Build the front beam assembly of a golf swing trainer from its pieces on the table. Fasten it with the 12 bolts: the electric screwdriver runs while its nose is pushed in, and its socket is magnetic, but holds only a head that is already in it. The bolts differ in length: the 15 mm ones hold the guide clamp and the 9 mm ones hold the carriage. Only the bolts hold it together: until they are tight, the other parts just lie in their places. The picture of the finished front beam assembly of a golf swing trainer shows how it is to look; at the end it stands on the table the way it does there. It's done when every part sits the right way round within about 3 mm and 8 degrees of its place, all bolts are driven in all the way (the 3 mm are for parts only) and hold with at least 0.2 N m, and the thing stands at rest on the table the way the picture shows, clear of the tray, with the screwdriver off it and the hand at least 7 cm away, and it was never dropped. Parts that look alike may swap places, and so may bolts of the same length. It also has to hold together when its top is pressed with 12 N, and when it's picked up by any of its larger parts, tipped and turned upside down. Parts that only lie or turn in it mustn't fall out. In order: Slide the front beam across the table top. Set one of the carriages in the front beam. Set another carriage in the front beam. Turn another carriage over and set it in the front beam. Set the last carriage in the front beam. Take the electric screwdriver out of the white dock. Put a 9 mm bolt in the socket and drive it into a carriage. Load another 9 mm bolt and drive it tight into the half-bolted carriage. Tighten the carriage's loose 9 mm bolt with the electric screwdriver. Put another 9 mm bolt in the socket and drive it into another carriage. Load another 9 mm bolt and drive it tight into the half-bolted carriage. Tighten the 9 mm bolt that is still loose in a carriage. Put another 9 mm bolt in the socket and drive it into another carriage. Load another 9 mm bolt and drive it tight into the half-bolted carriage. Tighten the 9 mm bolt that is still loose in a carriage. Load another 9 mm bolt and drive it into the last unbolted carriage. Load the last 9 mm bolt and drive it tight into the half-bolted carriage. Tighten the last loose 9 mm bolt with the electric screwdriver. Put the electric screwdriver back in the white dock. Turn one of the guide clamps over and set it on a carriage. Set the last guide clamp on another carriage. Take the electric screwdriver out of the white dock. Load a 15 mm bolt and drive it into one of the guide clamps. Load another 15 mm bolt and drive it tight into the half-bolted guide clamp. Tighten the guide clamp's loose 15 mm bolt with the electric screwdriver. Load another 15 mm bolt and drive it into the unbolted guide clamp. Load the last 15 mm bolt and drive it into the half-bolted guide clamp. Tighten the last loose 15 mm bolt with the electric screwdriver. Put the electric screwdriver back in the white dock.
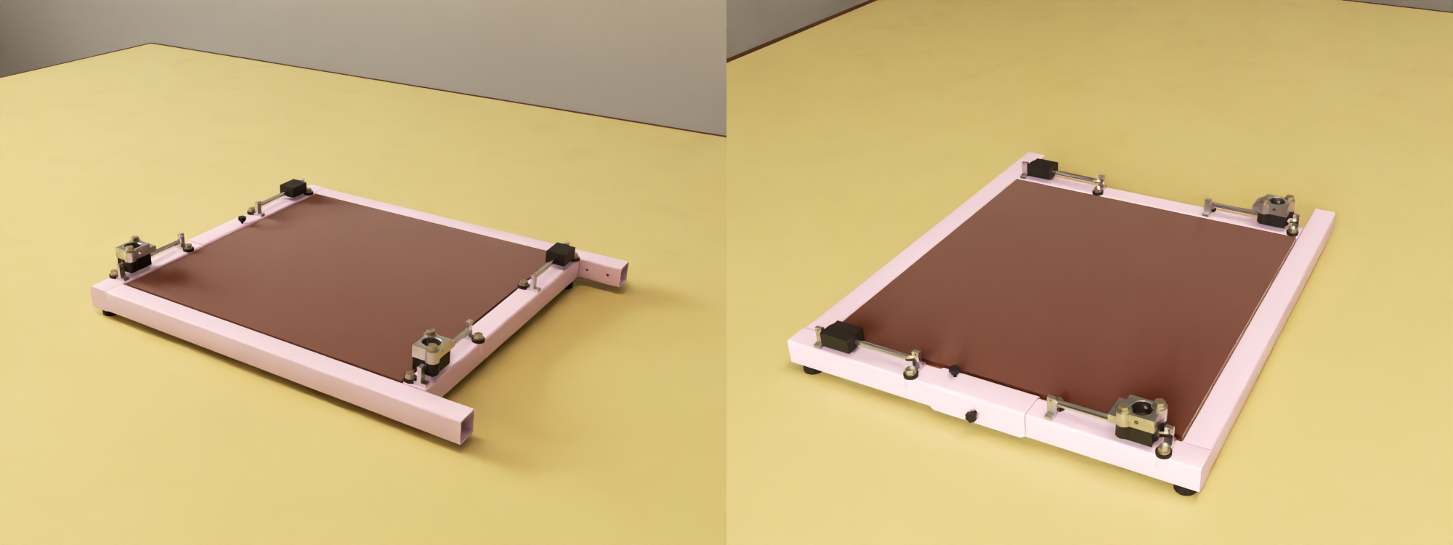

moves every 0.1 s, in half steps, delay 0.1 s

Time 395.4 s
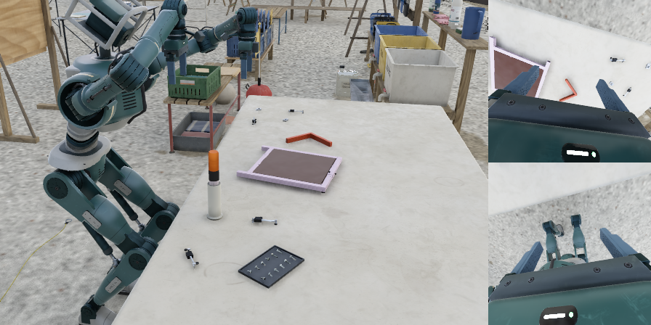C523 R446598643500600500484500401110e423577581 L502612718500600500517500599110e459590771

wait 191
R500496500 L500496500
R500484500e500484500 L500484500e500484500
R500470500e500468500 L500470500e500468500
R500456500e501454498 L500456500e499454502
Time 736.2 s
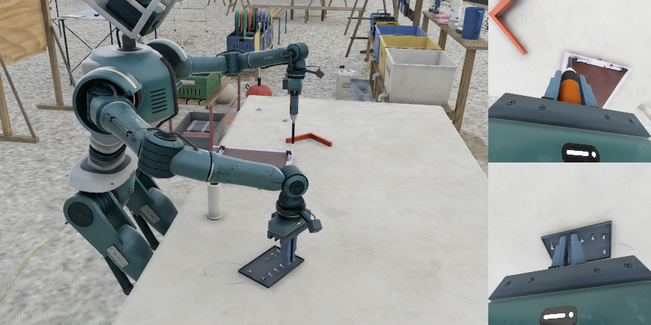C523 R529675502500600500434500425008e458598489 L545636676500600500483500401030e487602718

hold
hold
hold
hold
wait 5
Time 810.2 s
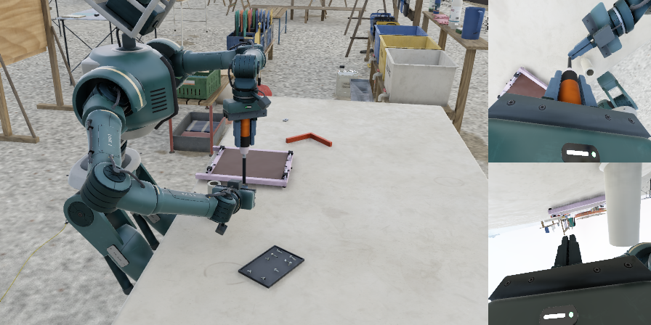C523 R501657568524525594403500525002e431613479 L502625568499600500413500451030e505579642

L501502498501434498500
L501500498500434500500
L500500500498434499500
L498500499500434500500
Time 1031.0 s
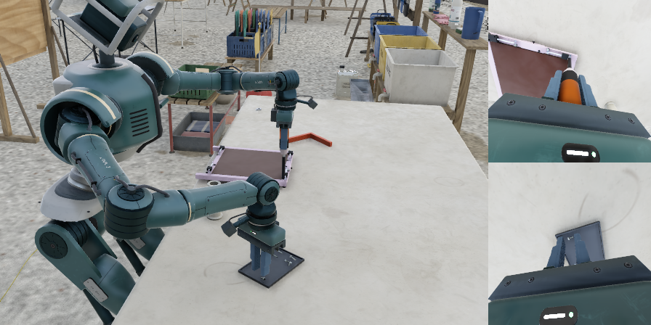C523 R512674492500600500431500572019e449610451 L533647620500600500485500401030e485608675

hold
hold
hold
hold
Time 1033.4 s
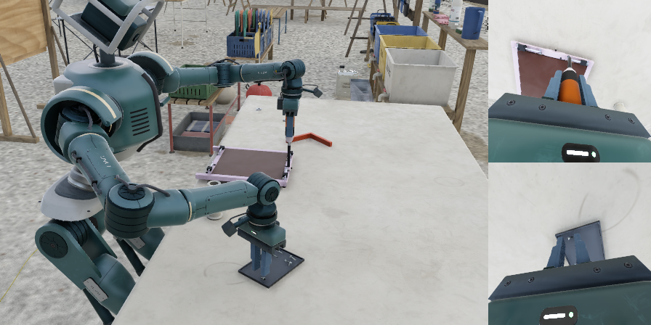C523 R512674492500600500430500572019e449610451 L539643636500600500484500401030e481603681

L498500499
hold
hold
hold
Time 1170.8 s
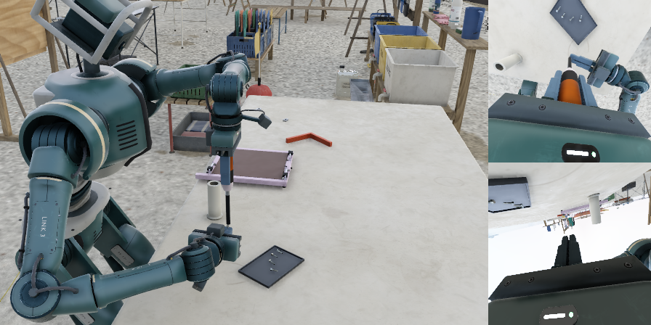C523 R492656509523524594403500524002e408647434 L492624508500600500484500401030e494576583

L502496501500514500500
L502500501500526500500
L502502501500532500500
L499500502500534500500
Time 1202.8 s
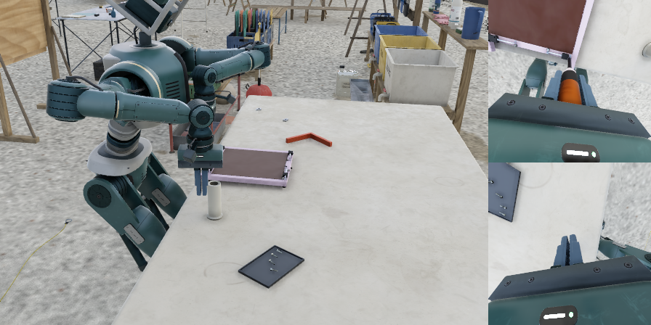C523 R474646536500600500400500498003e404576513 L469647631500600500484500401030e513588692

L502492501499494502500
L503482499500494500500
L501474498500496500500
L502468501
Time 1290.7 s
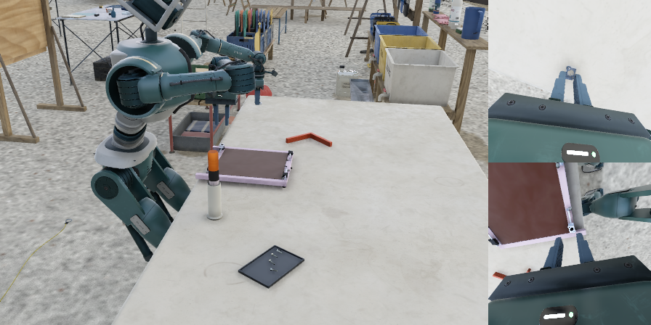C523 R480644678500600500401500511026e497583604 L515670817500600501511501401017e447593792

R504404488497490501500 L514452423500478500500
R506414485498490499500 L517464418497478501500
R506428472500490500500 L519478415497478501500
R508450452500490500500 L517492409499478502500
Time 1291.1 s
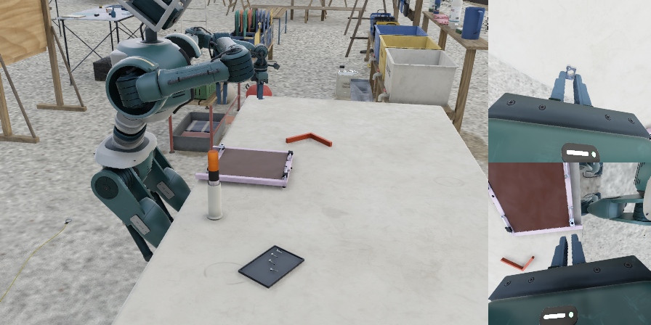C523 R480624675500600500400500503009e496574600 L518660800500600500526500404017e445591792

R513472434500490500500 L517500402500478500500
R517488423500490500500 L518502399500478500500
R522498414499490502500 L519500401500476500500
R524502409499490502500 L518500403500476500500
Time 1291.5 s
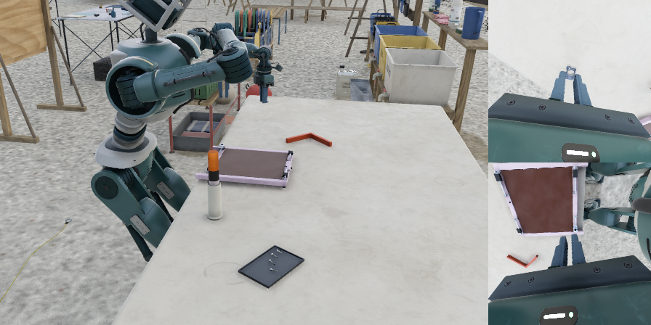C523 R483618660500600500400500496009e494575583 L522660779500600501542501409017e450593792

R525502407500490500500 L517498405498476499500
R524502409498490499500e461500408 L517498405497476501500
R526500410498490499500 L516500407500478500500e551512486
R527496408500490500500 L515502406500478500500
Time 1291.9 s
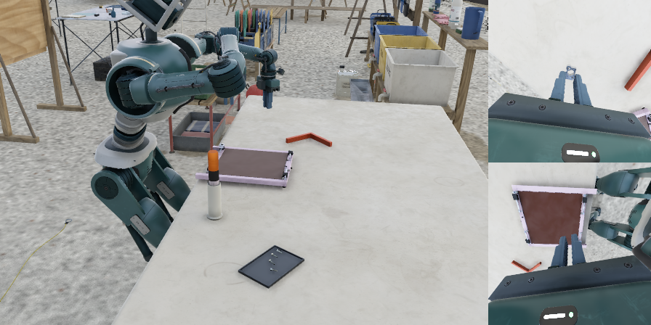C523 R489619640500600500401500488009e486577563 L526660759500600500557500418017e460597790

R526498405499490502500 L513504405498476499500e556510480
R525500407497492501500 L516504407500476500500
R523500408498492499500e439510433 L520498408500478500500
R523504408500490500500e430500435 L518498408500478500500e566514465
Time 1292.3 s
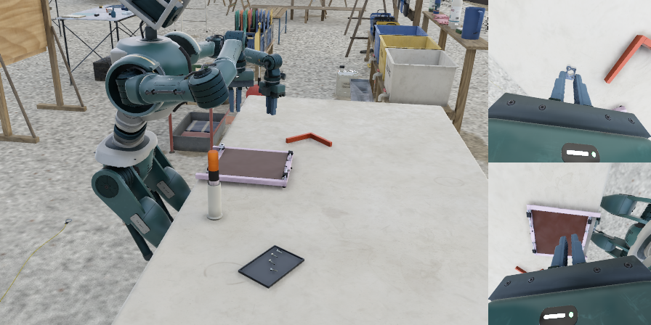C523 R494618620500600500402500481009e474581547 L529660738500600501570501429017e473601784

R523502408500490500500 L519496406498476499500
R522498409498490499500 L518494403498476499500
R522498409498490499500 L517498402499478502500
R524498409500490500500 L517502402500478500500
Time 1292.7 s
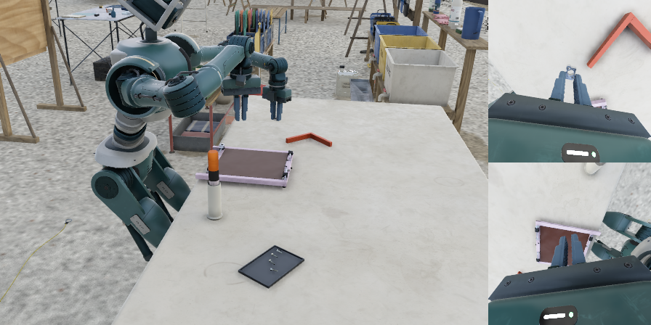C523 R499619600500600500403500474009e461583536 L533659718500600500581500442017e487604774

R525500407500490500500 L517504402500476500500
R525504407498490499500 L517506402500476500500
R525504407498490499500 L518504403500478500500e557506428
R524502409500490500500e463504484 L517504405498478499500
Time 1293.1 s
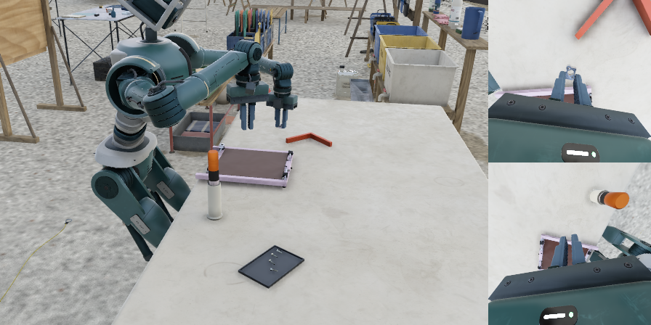C523 R504619580500600500406500467009e451587531 L537660697499600500590501457017e501607759

R525500407500490500500 L517502405498476499500
R531494405498490499500 L516506407500476500500
R531494405498490499500 L516510411500478500500
R526494405498490499500 L515516426498482499500
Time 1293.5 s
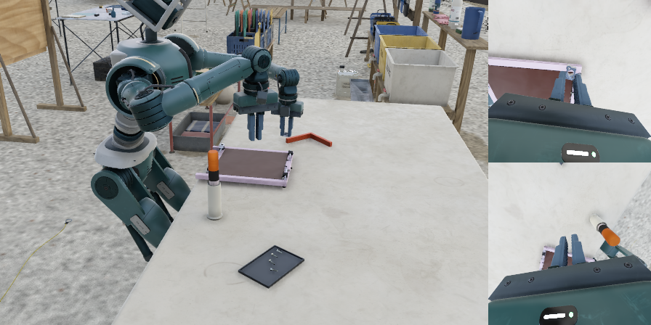C523 R510618560500600500408500460009e446588529 L540661676499600500596501473017e510608742

R523494408498490499500 L511518447498486499500
R524496409498490499500 L506516464498492499500
R525500411500490500500 L503512481501496498500
R525500411499490502500 L502506492
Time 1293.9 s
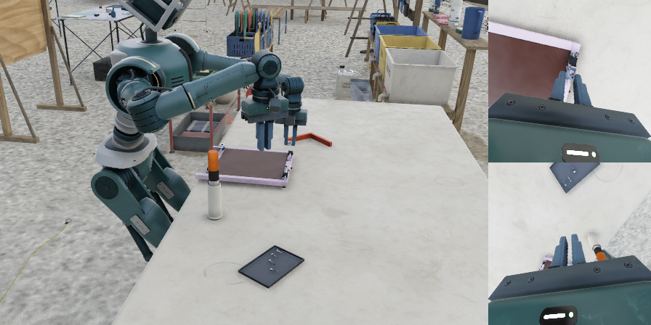C523 R515617540501600500412501453009e446588529 L542665666500600500598500482017e512610734

R524502413497490501500
R522502414498490499500e519488508
R519510419498490499500
R516524429498488499500
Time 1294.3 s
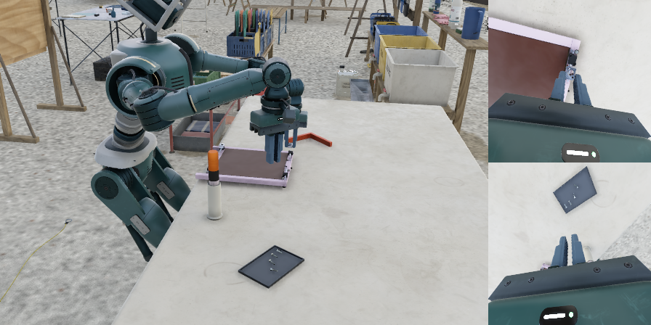C523 R520618521500600500415500447009e450586530 L543665665500600500598500482017e512610734

R514548449498488499500
R512572470498490499500
R510588482498490499500
R507594488498490499500
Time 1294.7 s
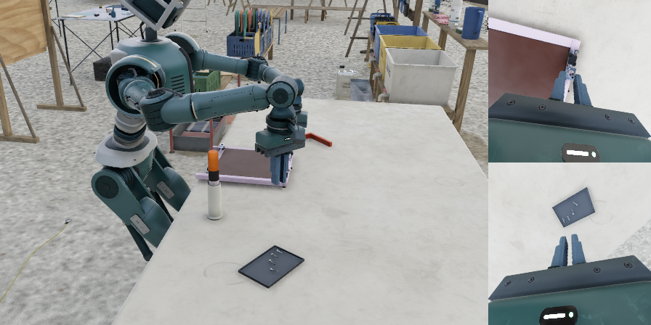C523 R523632511500600500420500439009e452590531 L542665665500600500598500482017e512610734

R506598489501490498500
R504600488501490498500
R501596489500490500500
R501592494498490499500
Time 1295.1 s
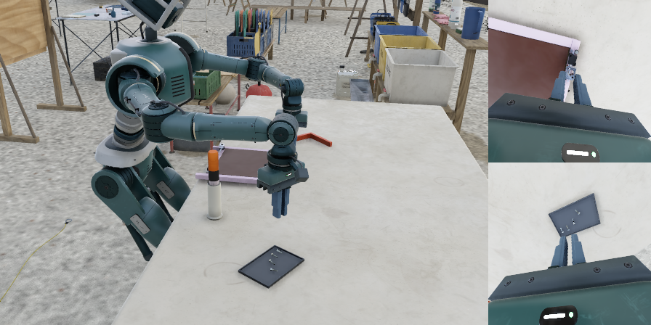C523 R523654508500600500425500434009e452598531 L542665665500600500598500482017e512610734

R502586496498490499500
R503580495500492500500
R503566495500494500500
R502544496
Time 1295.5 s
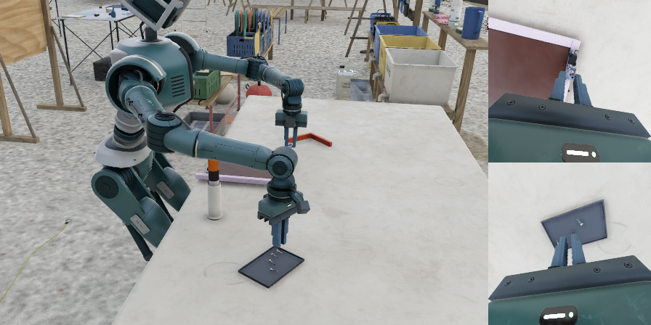C523 R524669507500600500429500430009e455604533 L542665665500600500598500482017e512610734

R501526498501498498500
hold
hold
hold
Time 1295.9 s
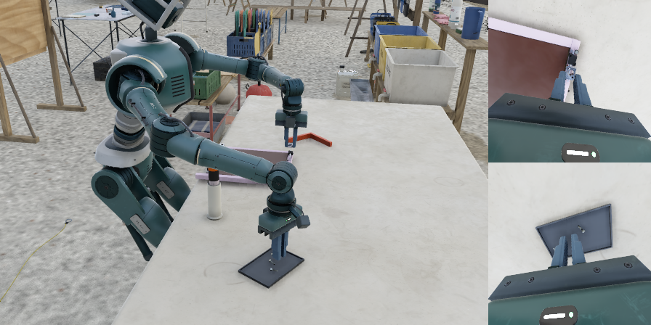C523 R524674507501600500430500429009e455605533 L542665665500600500598500482017e512610734

hold
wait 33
L501502503
L502504505
L501510510499498502500
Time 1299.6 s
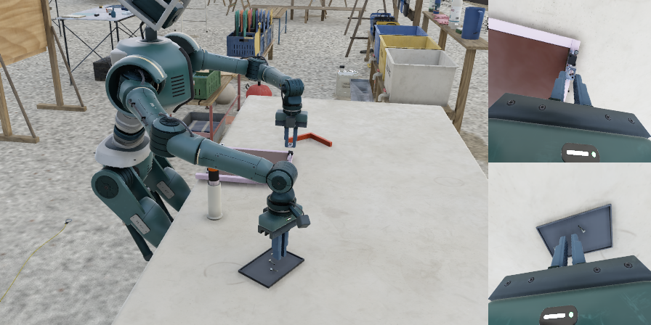C523 R524674507501600500430500429009e455605533 L543666666500600500598500482017e511610734

L501516512
L502520513
L501520510
L502516505
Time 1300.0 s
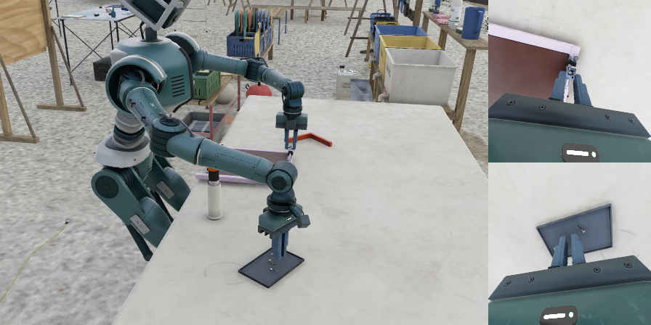C523 R524674507501600500430500429009e455605533 L543669668499600500599501483017e511612736

L502512501
L501508498
hold
hold
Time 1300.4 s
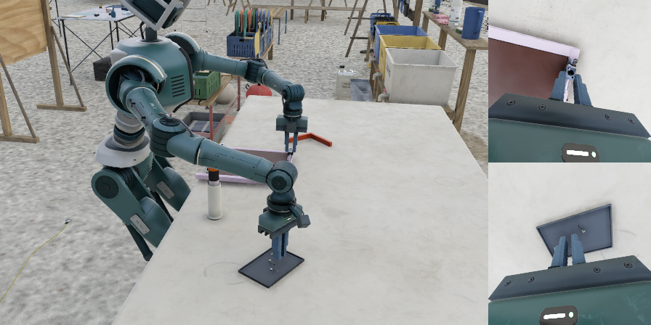C523 R524674507501600500430500429009e455605533 L543671668499600500599500483017e510613736

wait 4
L500502500
hold
L500504500
hold
L500502500
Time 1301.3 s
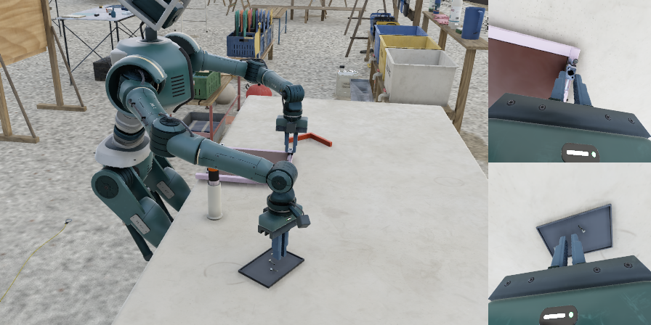C523 R524674507501600500430500429009e455605533 L543672668499600500599500483017e510613736

L500502500
hold
L500502500
hold
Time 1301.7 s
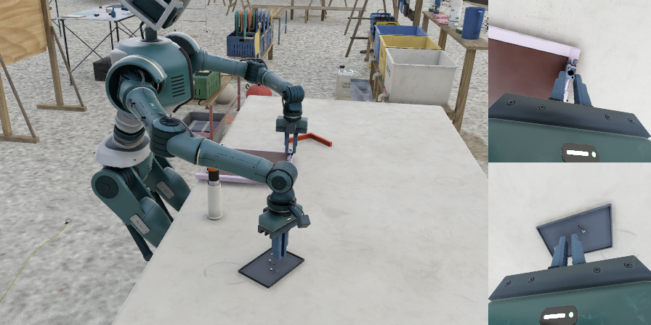C523 R524674507501600500430500429009e455605533 L543672668500600500599500483017e510613736

hold
hold
Le498510499
hold
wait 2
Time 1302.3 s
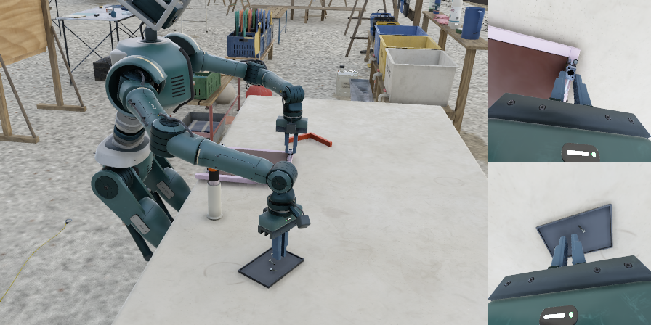C523 R524674507501600500430500429009e455606533 L543672668500600500599500483017e510614736

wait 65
L498500499500500500515
L498500499500500500510
L500500500
hold
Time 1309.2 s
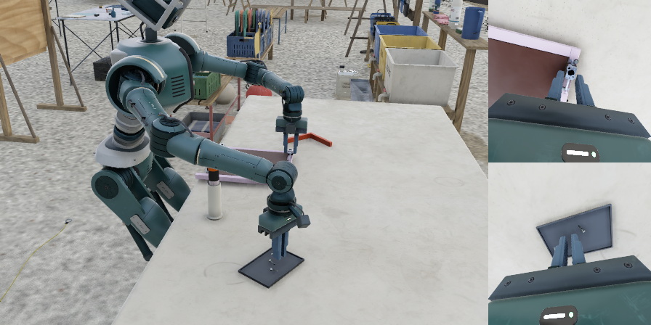C523 R524674507501600500430500429009e455606533 L543672668500600500599500483031e510614736

hold
hold
hold
R500494500 L500496500
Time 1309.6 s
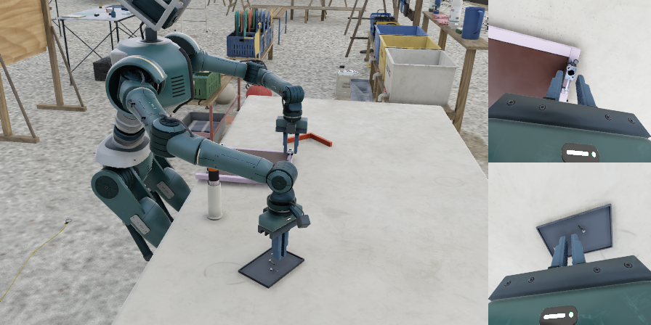C523 R524674507501600500430500429009e455606533 L543672668500600500599500483027e510614736

R498484499 L500492500
R498472499 L502480501
R500466500 L503470499
R502464501 L501466498
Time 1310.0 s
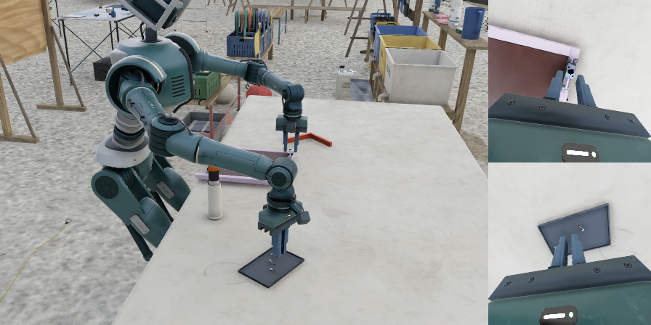C523 R524670507501600500430500429009e454604532 L543669668500600500599500483027e511613736

R499468502 L498468499
R499478502 L497472501
R499490502 L497480501
R500498500 L500490500
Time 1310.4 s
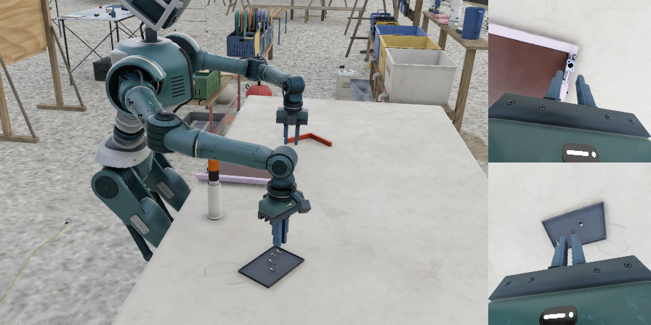C523 R524664507501600500430501429009e453602532 L543663668500600500599500483027e511610736

hold
R500500500
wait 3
B500499500
B500495500
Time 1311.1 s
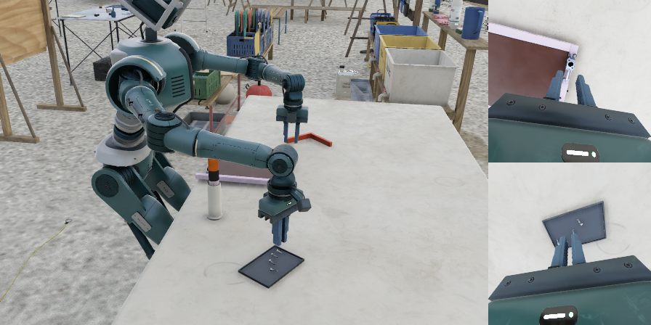C523 R524664507501600500430500429009e453602532 L543662668500600500599500483027e511610736

B500489500
B500483500
B500479500
B501474500
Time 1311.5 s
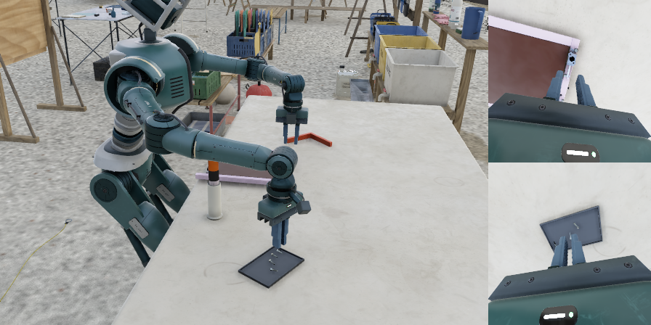C523 R523664501501600500430500429009e452602525 L542662662500600500599500483027e510610729

B501470500
B501467500
B500466500
B500464500
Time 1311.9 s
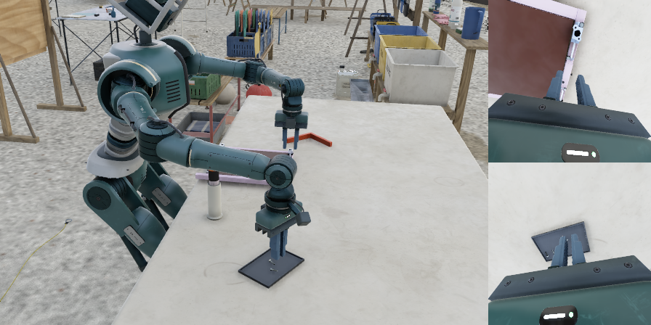C523 R521664489501600500430500429009e451602512 L541662650500600500599500483027e508610716

B500463500
B501463500
B501465500
B501468500
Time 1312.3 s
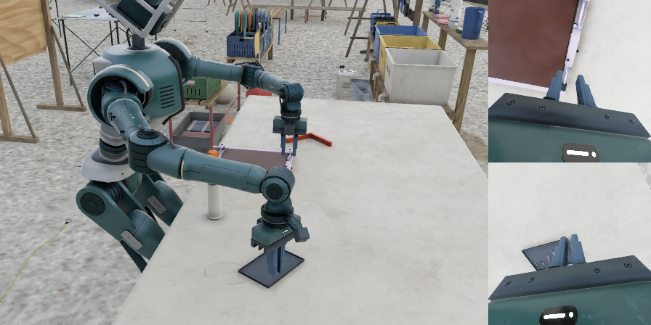C523 R519664473501600500430501429009e448602496 L538662634500600500599500483027e506610700

B500471500
B500474500
B500479500
B500484500
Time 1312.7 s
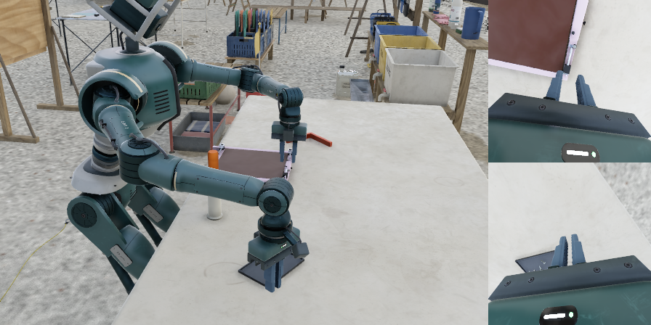C523 R517664461501600500430501429009e447602485 L537662622500600500599500483027e505610689

B500489500
hold
hold
hold
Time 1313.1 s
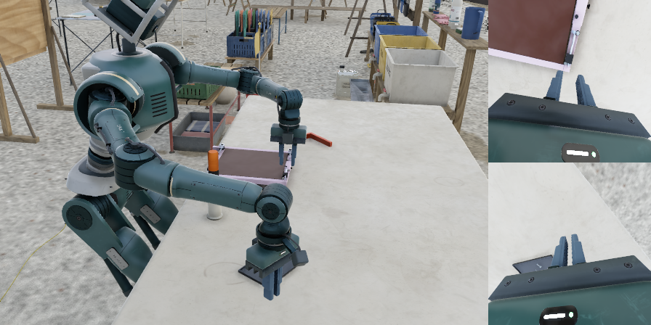C523 R517664457501600500430501429009e446602482 L536662618500600500599500483027e504610686

hold
hold
hold
hold
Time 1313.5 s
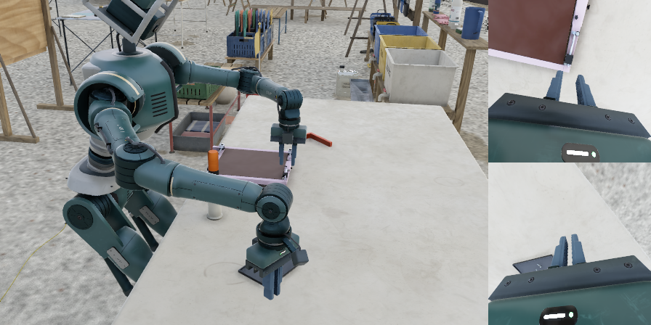C523 R517664457501600500430500429009e446602482 L536662619500600500599500483027e504610686

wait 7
R501500503 L498498499500502500500
R501496510 L494490494500506500500
R503492524 L488478489500512500534
R504490543500502500500 L479458480500524500500
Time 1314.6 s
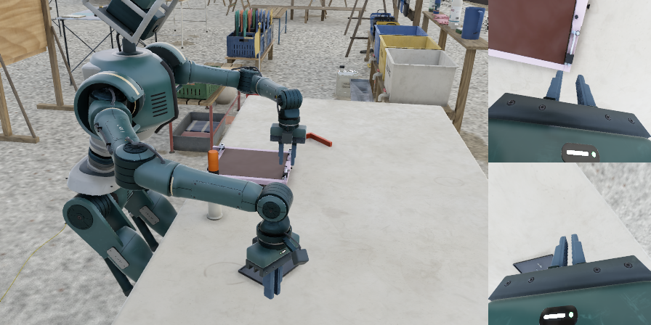C523 R517663459501600500430500429009e446601482 L535660618500600500598500480027e505609686

R507492563 L472440471500534500500
R509494584500502500500 L464428462500540500500
R510498599500504500500 L461422458500544500500
R511504601 L459418458500546500500e512444470
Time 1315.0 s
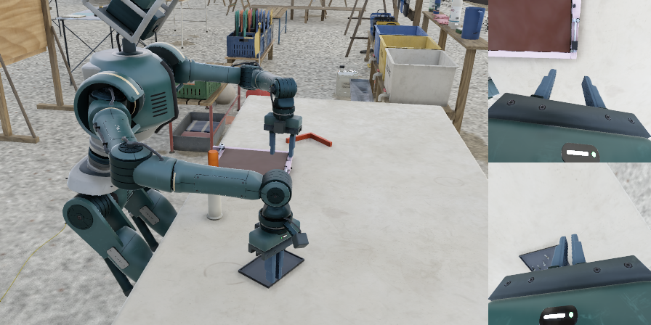C523 R519662477501600499428500430009e444601481 L528645610500600500588500452061e507602681

R514512601502502501500e516506509 L458420459500546500500e509428471
R516526593502504501500 L456422463500544500500e504424472
R515538586 L454428459500546500500e501428469
R509548571500502500500 L448448454499546502500e498440462
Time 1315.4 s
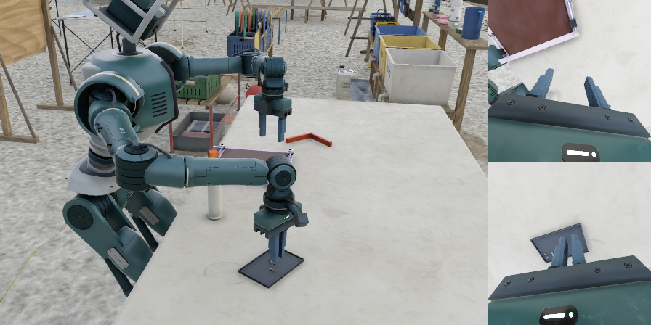C523 R522666495500600500427500432009e449604484 L520630603500600500570500428061e508587675

R508542557500502500500 L443460446499546502500
R505530537 L438480442500544500500
R503518524 L438492437500544500500
L433498434500546500500
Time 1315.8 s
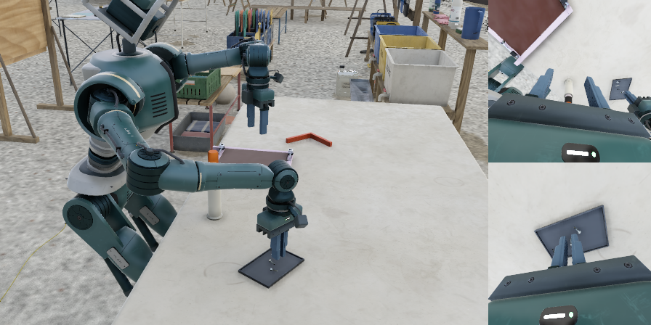C523 R523673506500600499426500433009e452607486 L507623591500600500541500409061e507581663

L429500434500546500500
L425502437500546500500
L426504439499544502500
L435506444499540502500
